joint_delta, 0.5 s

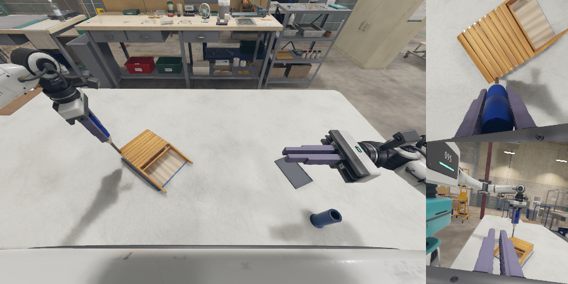R joints -9 65 -2 108 -27 73 -93, 339 -193 302, 0 100 0, 100 0 0, 10. L joints 71 60 -66 82 -100 97 -41, 501 421 191, 0 0 -100, -87 -49 0, 37. Torso joints 400. Base. Head 0 52. Camera 144 0 602, 62 0 -79, 0 -100 0

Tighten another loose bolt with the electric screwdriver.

R493501506501502502497501 L518510511537514530527463 B500500500 E500501
